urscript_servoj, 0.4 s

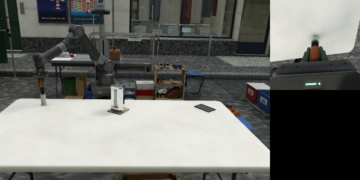R joints 62 48 67 -1 65 -45, 283 -553 925, -1 1 -100, -29 -96 0, 29. Torso joints 445. Base. Camera 2295 -313 1518, -92 25 -31, 25 97 2
servoj([1.0739, 0.8429, 1.1719, -0.0109, 1.1327, -0.7804])
rq_move(187)
set_torso([0.445])
set_base([0.000, 0.000, 0.0000])

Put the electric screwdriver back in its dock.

servoj([1.0732, 0.8421, 1.1703, -0.0100, 1.1364, -0.7803])
rq_move(143)
